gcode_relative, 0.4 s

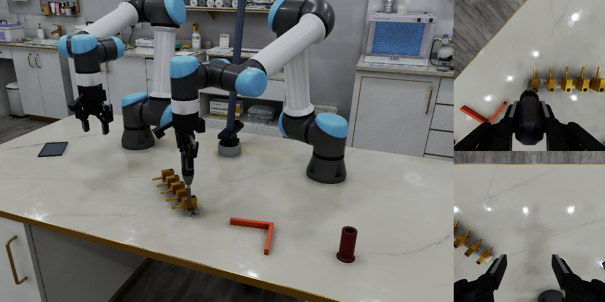R 469 -301 231, 0 0 -100, 0 -100 0, 70. L 513 59 196, 0 0 -100, -68 -74 0, 34. Camera 1453 545 674, -86 -33 -39, -36 93 1

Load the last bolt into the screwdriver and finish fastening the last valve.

T2 G91 G1 X-0.3 Y-1.8 Z-3.5 A0.0 B0.0 C0.0 S0.0
